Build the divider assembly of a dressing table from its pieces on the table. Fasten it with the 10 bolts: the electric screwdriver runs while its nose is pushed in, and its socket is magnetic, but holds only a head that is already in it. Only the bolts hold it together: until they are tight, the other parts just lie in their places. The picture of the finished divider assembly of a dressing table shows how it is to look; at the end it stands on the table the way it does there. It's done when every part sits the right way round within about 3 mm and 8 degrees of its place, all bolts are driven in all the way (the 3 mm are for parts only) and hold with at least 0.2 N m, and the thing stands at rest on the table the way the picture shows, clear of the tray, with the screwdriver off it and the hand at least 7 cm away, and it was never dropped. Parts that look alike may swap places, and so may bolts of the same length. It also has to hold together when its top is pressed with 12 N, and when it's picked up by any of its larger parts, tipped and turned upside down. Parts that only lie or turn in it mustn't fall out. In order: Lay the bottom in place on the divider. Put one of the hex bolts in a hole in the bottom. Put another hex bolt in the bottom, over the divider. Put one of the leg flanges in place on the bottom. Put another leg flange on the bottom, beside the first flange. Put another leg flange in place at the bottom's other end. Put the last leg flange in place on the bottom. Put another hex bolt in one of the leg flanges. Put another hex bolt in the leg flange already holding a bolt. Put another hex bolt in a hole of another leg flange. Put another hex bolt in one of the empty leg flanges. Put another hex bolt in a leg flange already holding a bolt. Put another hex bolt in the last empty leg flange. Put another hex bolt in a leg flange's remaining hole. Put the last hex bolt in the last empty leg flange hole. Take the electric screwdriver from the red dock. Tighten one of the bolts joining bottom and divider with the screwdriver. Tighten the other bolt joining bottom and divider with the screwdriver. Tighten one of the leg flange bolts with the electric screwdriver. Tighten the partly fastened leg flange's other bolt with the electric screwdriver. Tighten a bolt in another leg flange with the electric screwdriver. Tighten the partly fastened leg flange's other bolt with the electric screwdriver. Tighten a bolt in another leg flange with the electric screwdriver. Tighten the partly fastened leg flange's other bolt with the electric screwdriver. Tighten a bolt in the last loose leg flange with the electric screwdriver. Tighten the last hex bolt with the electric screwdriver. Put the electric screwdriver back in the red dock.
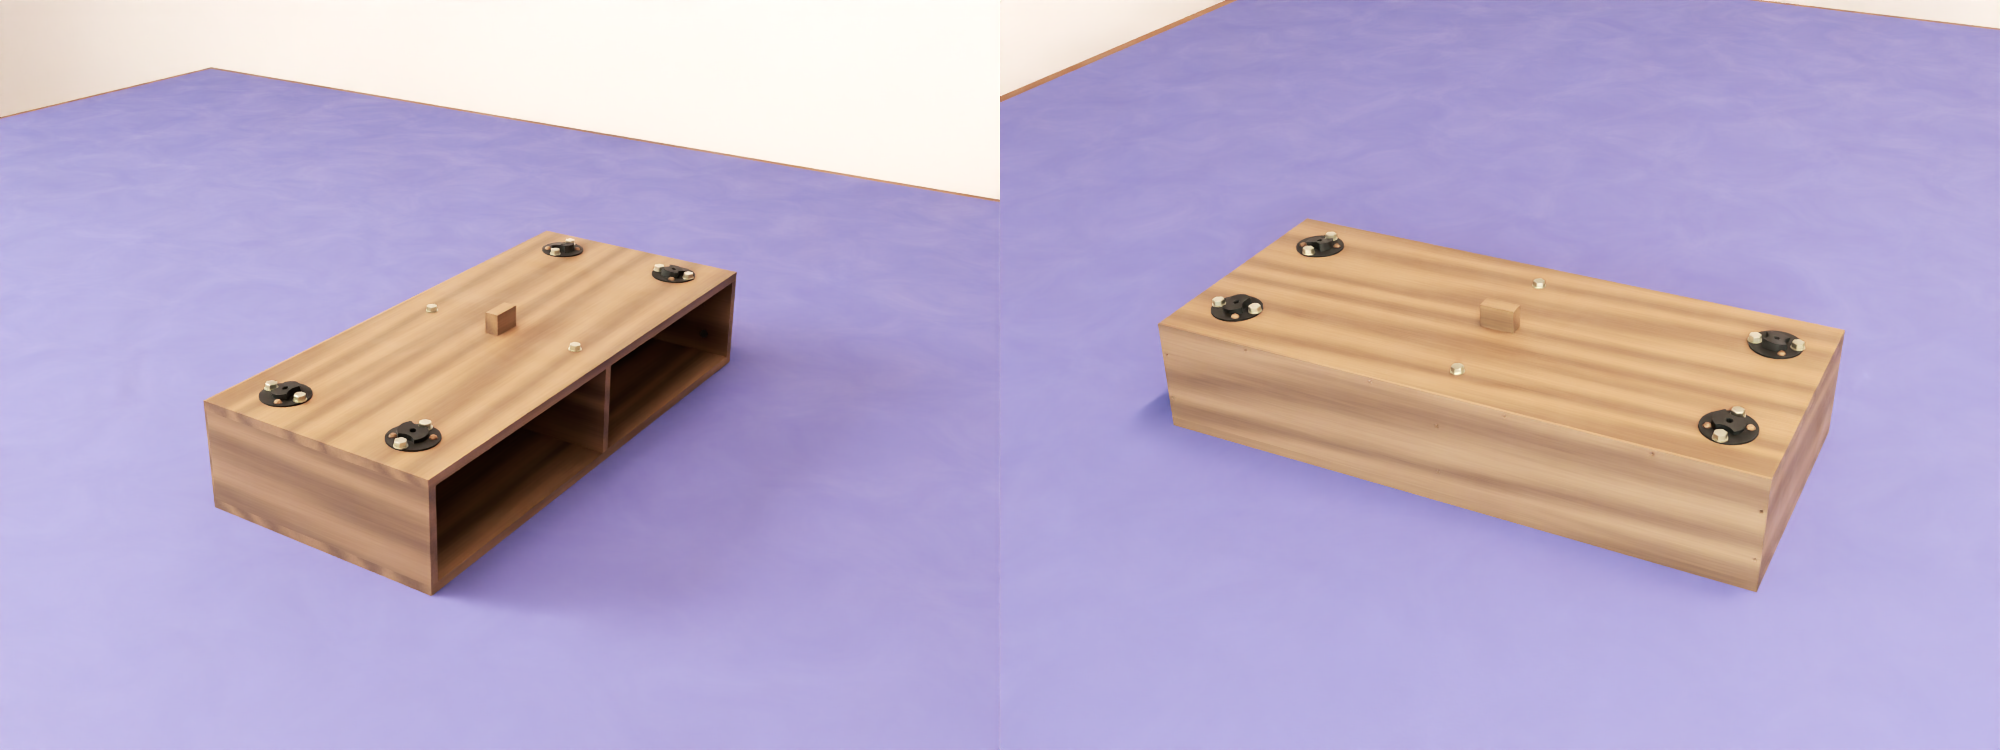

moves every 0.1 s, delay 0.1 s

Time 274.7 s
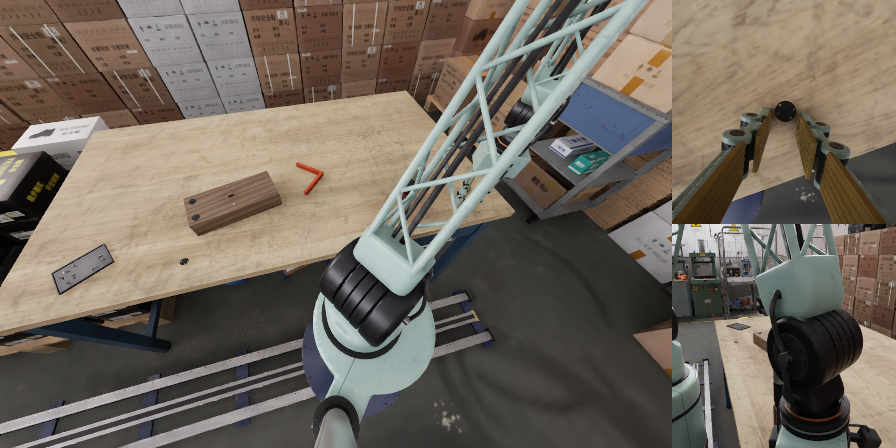C555 R622660385501600504597500474033e586468349

R500501501500500500490
hold
hold
hold
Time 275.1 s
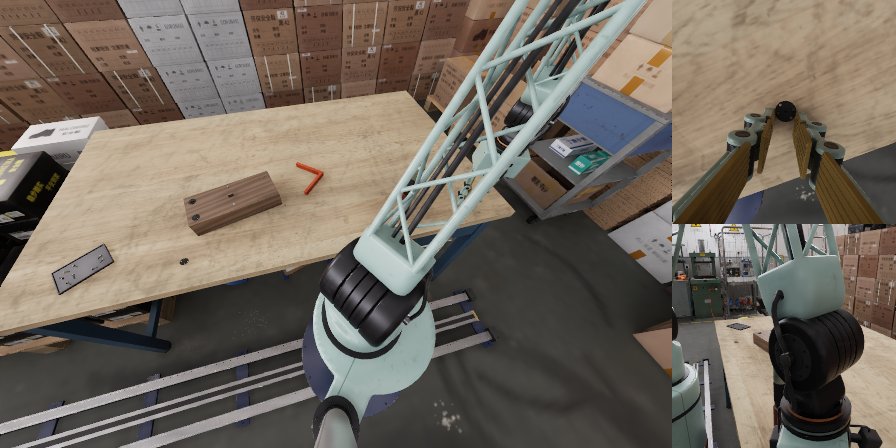C555 R622660385501600503597500474025e586469349

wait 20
R500496501501501500500
R499488501501502501500
R491479507500506503500
R480475518500510507500
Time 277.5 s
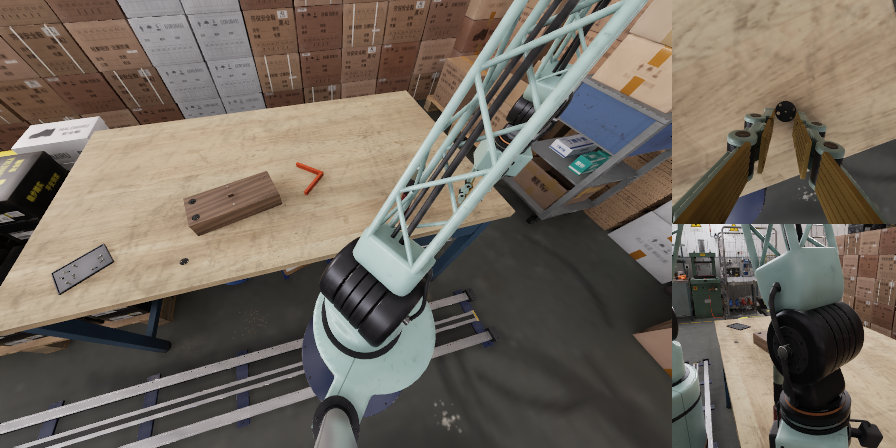C555 R621657385500600504596501472025e584467347

R469477528499511509500
R462483533499509511500
R458488533499507512500
R456490531500505512500
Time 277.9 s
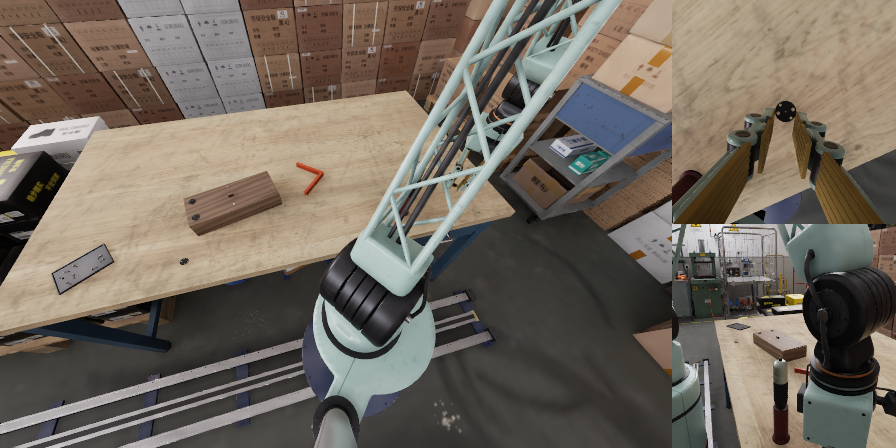C555 R608648396490599502590510457025e576464348

R453492529500504512500
R452494528499503511500
R451495526499502511500
R450495524499501511500
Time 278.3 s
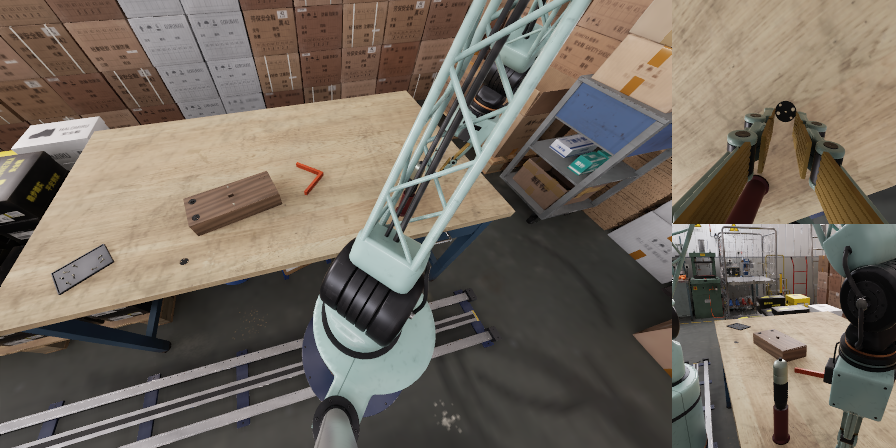C555 R591645407479598501586519453025e570464355

R449495522498501512500
R447495521498501512500
R448496518497501511500
R447496516497500510500
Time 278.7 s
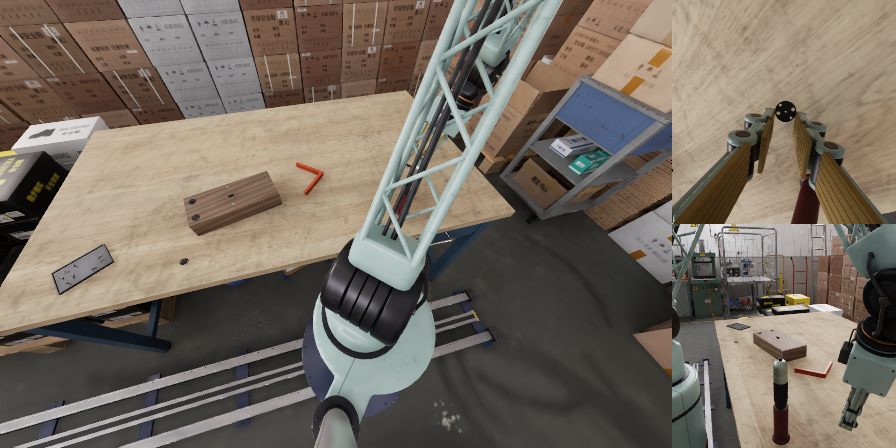C555 R570643416467594497582527450025e563466362

R447498513497499510500
R447498511497500511500
R446499509496500511500
R444499507495499511500
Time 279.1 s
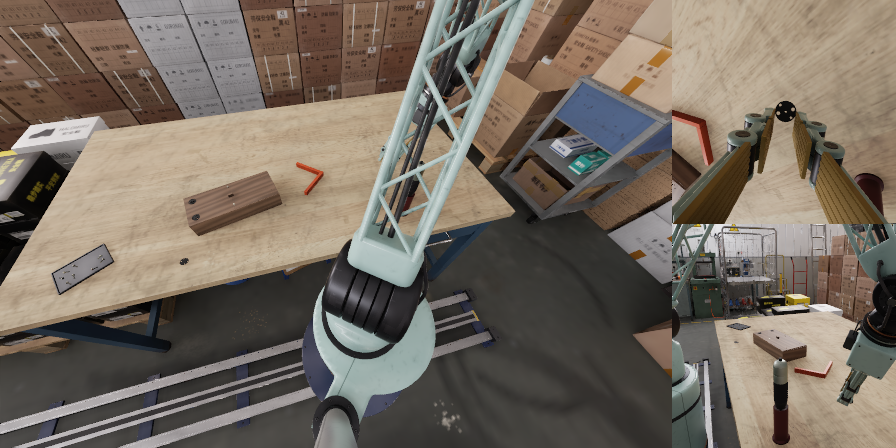C555 R545642423455589491579535449025e556469370

R443499505495499510500
R444498503495499510500
R445498501494499510500
R445499499494499510500
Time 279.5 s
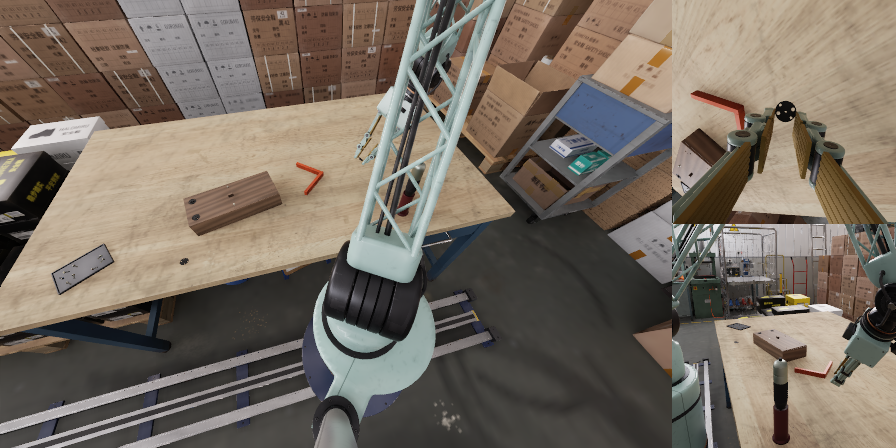C555 R522641425446583483576539448025e548472378

R445499497493499510500
R445500494493499510500
R445500493492499510500
R446499492491500510500
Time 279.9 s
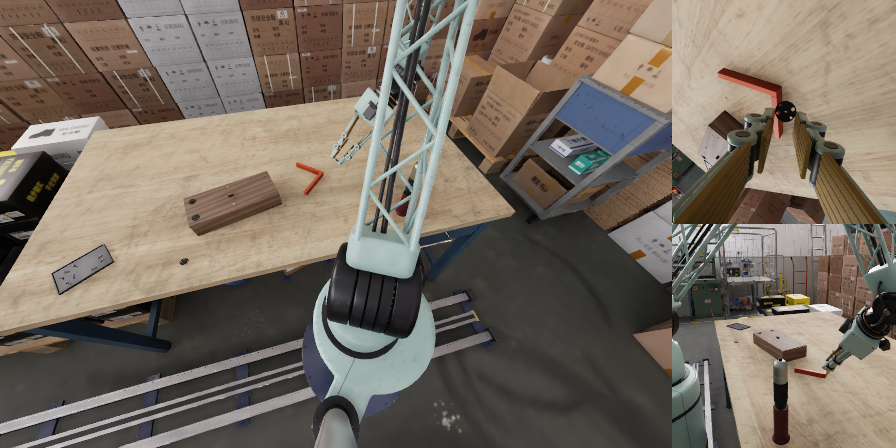C555 R499641423438574474573541445025e539477386

R447499490490500510500
R447500487490500510500
R447501484489500509500
R447501482488500509500
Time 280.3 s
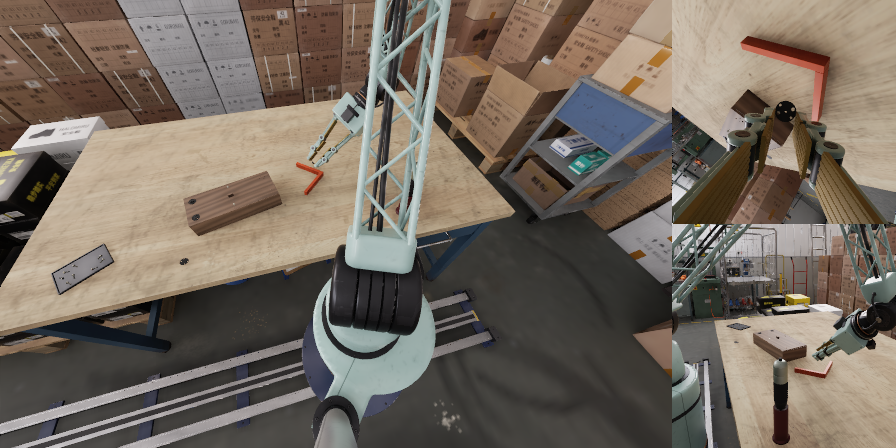C555 R476640419431563464569541440025e529483394

R448501480487501510500
R449501479485501510500
R451502477483502510500
R452502475482502510500
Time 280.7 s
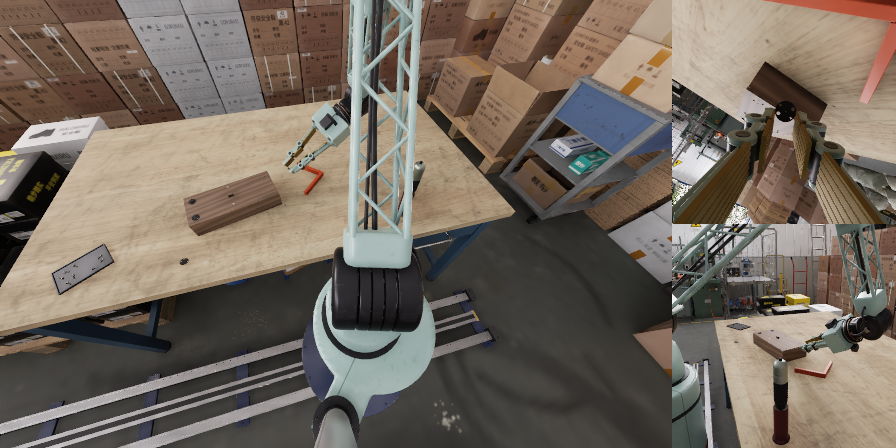C555 R455640411425547453565535433025e518492403

R453501473480503510500
R453500471478504510500
R457501473475505510500
R464503476474507510500
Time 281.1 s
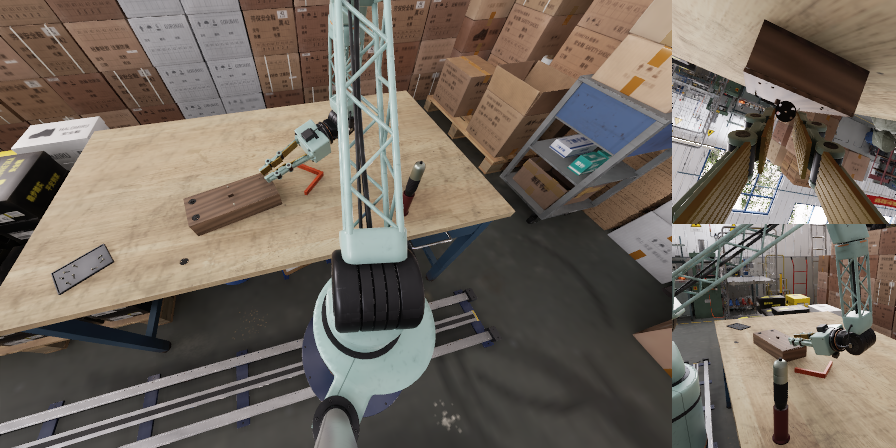C555 R435641399419523445559521422025e506506414

R476506483476508508500
R487507490482507506500
R495507496489505504500
R498507498
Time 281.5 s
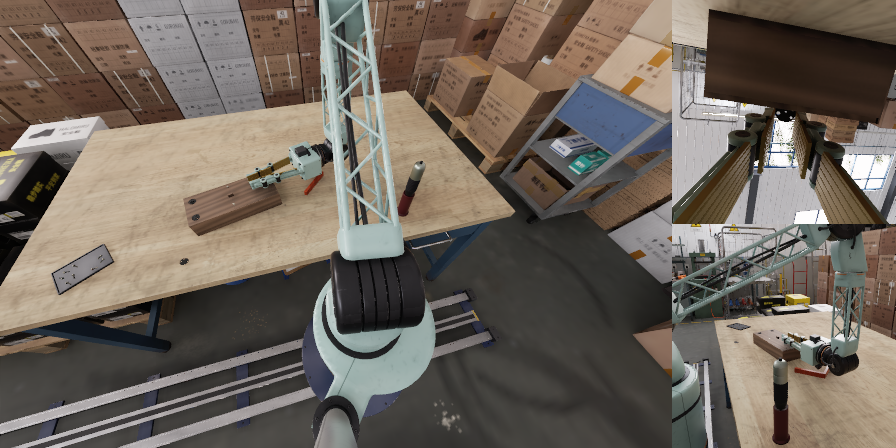C555 R426643393413499450550502413025e499525424

R500506499
hold
hold
hold
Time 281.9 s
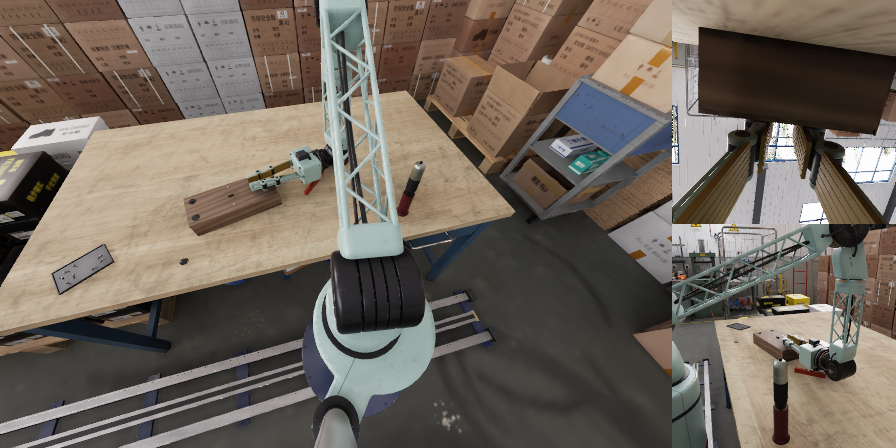C555 R425645393413497451549501413025e499530427

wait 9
R500500500500500500515
R500500500500500500513
hold
hold
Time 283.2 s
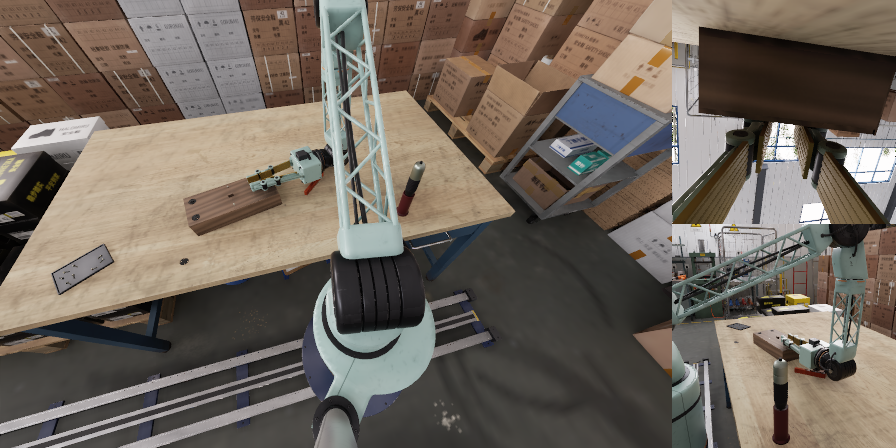C555 R425645393413497451549501413036e499530427

hold
hold
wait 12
R500499500500500500508
R501493500502499499500
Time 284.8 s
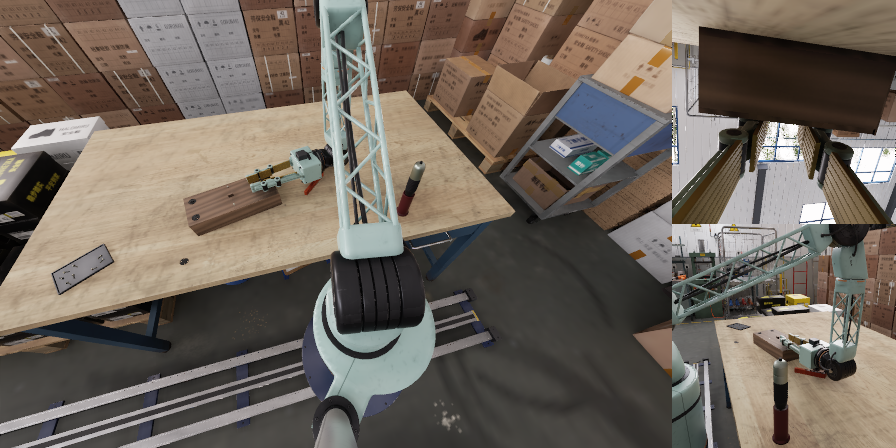C555 R425645393413497451549501413038e499530427

R501486500506497499500
R500484499515491497500
R499487499524486495500
R499489499529483494500
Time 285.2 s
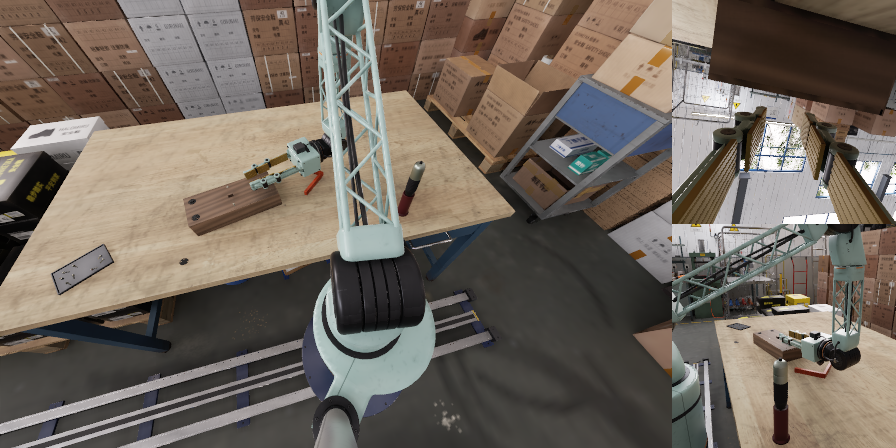C555 R426640393417507444556512418046e498521422

R499491499531481494500
R499493500531479495500
R498493499531479495500
R498495499530478494500
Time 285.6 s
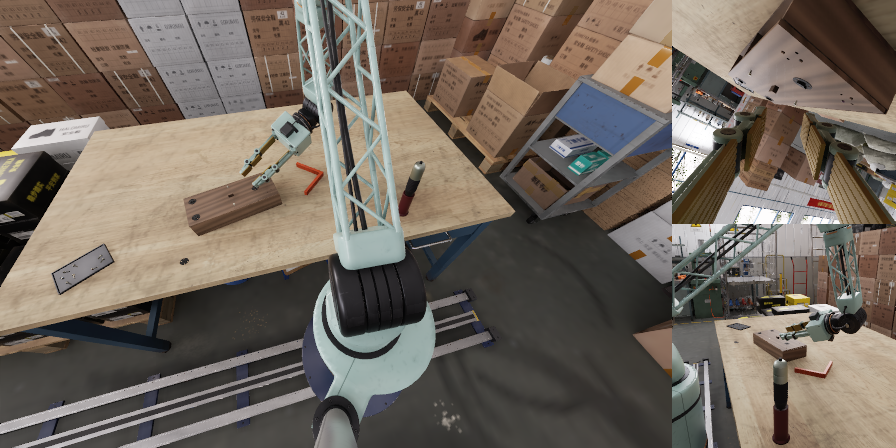C555 R425636393436539434577538448046e490497406

R499496498530477494500
R499498500529476495500
R499497499528475496500
R498498499527474496500
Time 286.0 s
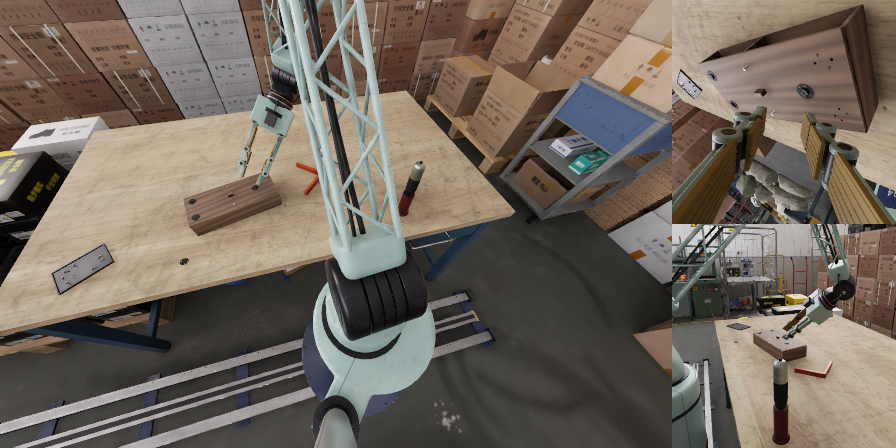C555 R425634393460569440589546494046e480479386

R498498498527473496500
R498500499526473497500
R498500499525472497500
R498502499524471497500
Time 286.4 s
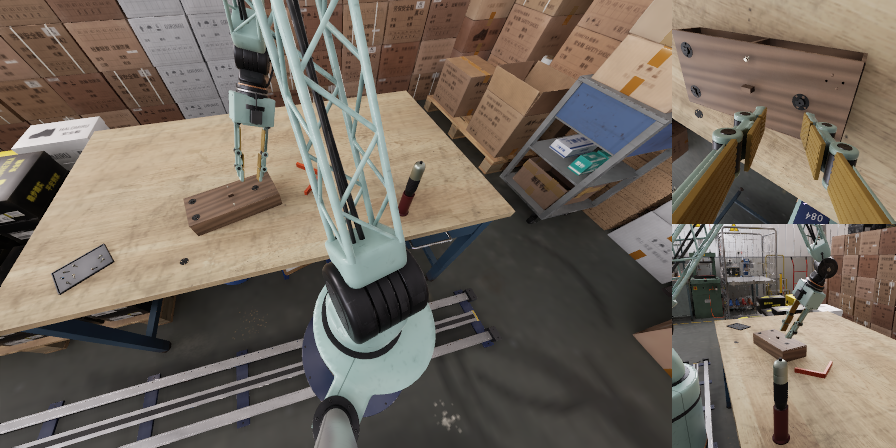C555 R424634392482589459582537544046e472466366

R498502498523470498500
R499503498521470498500
R499504499519471499500
R499505499516474499500
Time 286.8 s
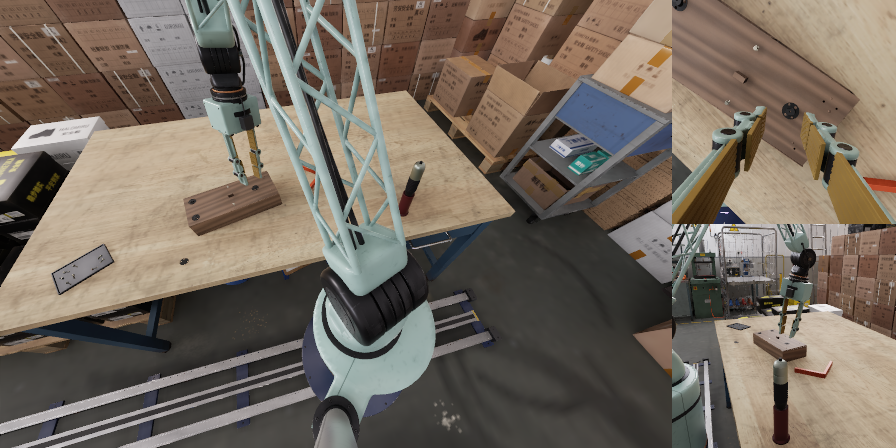C555 R424635392496599484554516583046e466458350

R500505499512479499500
R500505499508485499500
R500503499505490499500
R500501500
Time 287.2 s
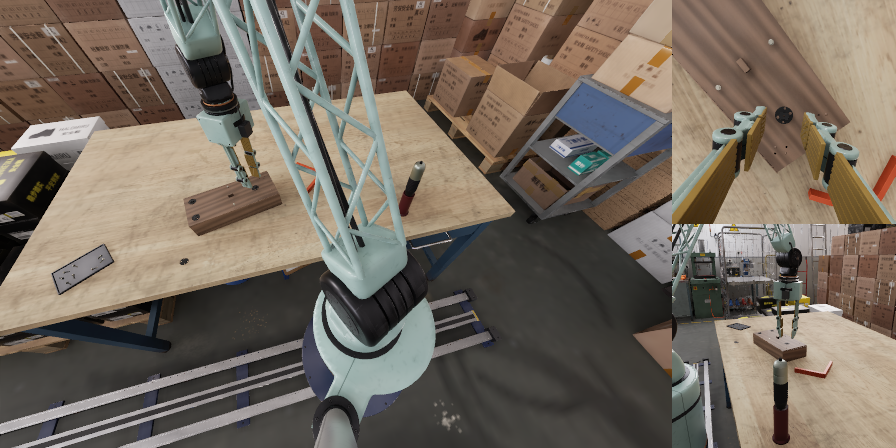C555 R423637392500600498528502596046e464455342

R500501500501499500500
hold
hold
hold
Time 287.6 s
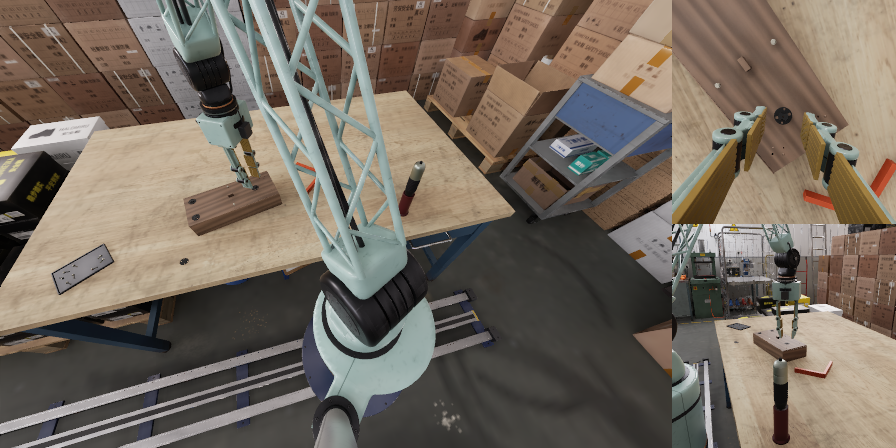C555 R423637392500600500526500596046e464455341

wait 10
R500500500500500500474
R501503500
R501509500500501500500
R501513499
R500515499500501500500
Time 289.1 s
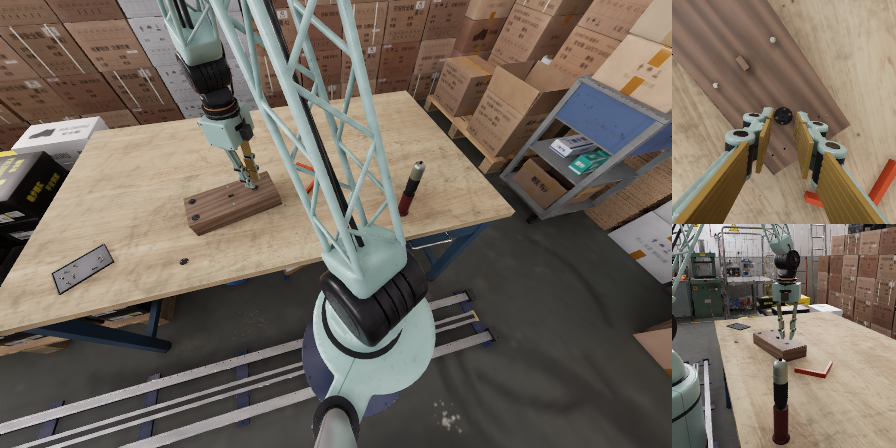C555 R423640392500600500527500596021e463456342

R500512500500501500500
R499510501
R499506500
R500505500
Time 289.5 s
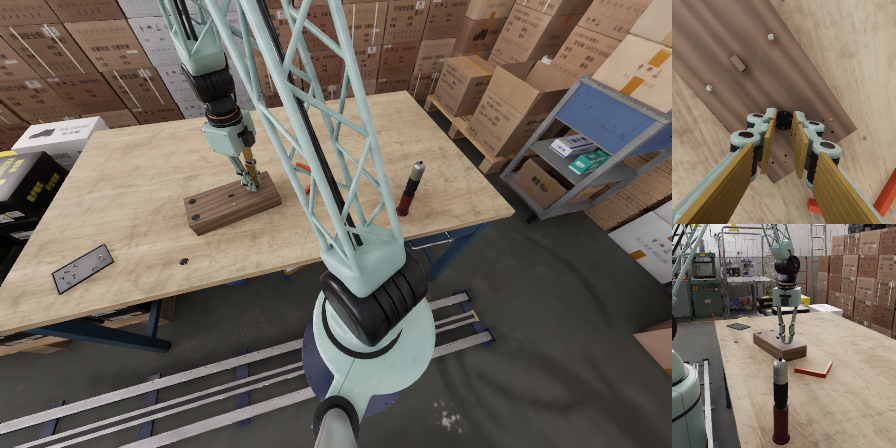C555 R423644392500600500528500596020e460458346

R500503500
hold
R500502500
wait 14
R500502500500500500490
R500502500500500500490
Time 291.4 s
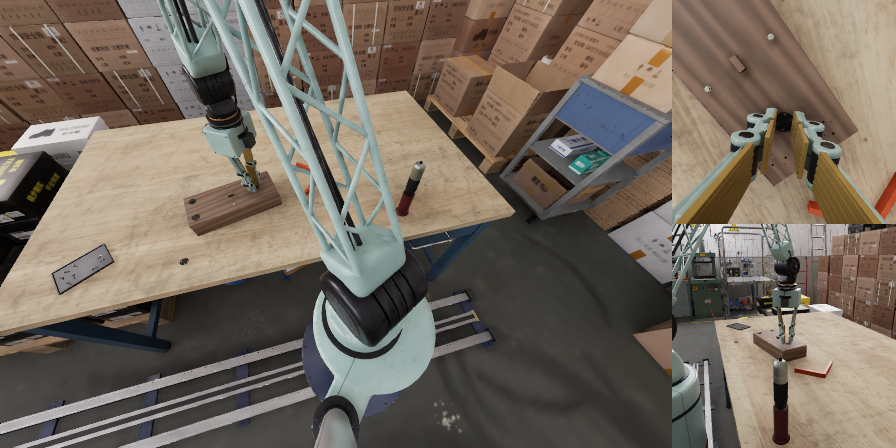C555 R423645392500600500528500596020e460459346

R500502500500500500490
R500501500500500500493
hold
hold
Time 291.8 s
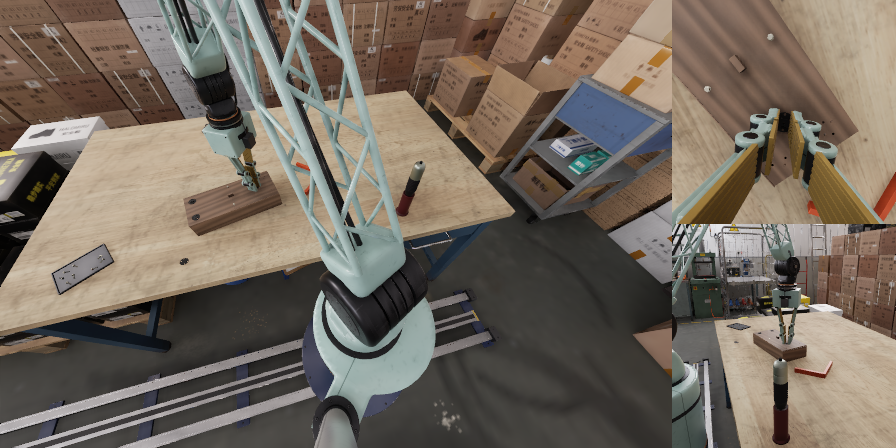C555 R423645392500600500528500596013e460459346

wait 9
R500500500500502500500
R500496500500505500500
R500493501500511500500
R501493503500520500500
R502496505500528500500
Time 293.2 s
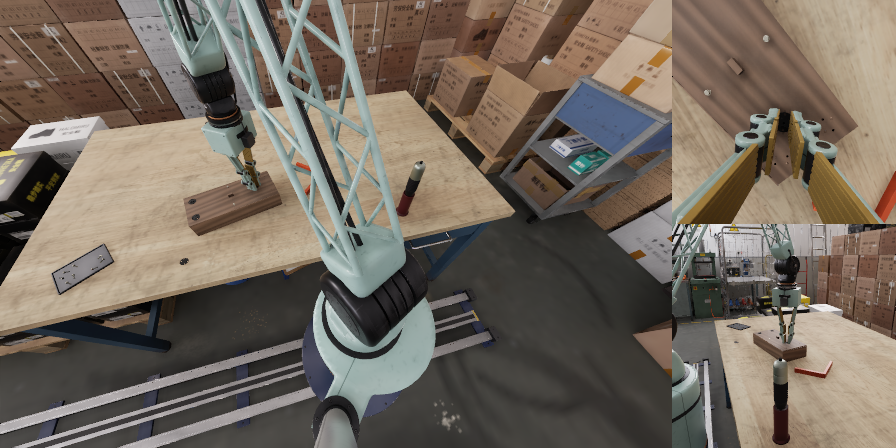C555 R423644392500600500536500593013e461458345

R503497507500533500500
R503498509500534500500
R504499509500534500500
R505499509500534500500
